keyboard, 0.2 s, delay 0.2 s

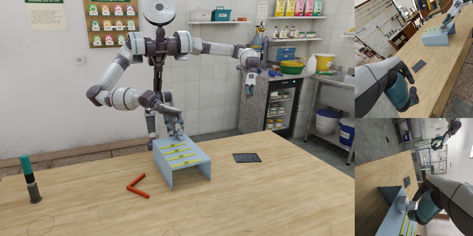R -1 561 1243, 34 69 -64, 91 -8 40, 14, tips 22 33 153, 23 79 155, 9 56 78. L 476 477 1571, 0 100 0, 18 0 98, 1, tips 24 -43 133, 27 -74 135, 9 -54 92. Base. Camera 752, 0 37 93, 100 1 0

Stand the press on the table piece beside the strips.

R> d1 f1 x14
